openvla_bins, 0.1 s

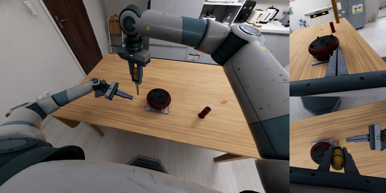R -42 -87 518, 0 62 79, -85 -41 32, 29. L -97 8 694, 93 35 13, -23 81 -54, 2. Base. Camera 1439, 0 -63 -78

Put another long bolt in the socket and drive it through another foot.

128 128 128 128 128 128 39 134 130 123 123 133 123 0 128 128 128
